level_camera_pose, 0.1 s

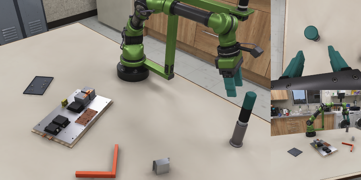R 329 520 720, 28 94 -18, -55 0 -84, 61. Camera 757, 0 59 81, 100 0 0
R582630430528594482445500416061

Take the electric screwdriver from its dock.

R584632430528594481445500416058
